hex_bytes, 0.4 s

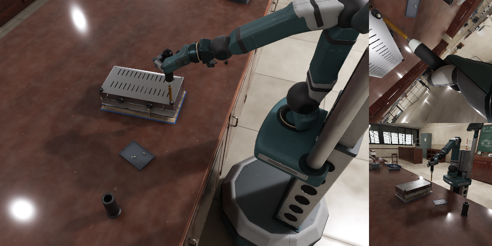R -105 655 825, -72 19 67, -65 19 -74, 0, tips 36 65 102, 20 35 71, 6 35 71. Base. Camera 944, -1 78 63, 100 1 0

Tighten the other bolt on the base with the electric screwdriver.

7D57D0808822803819FFF800800800800800800800800800800800800
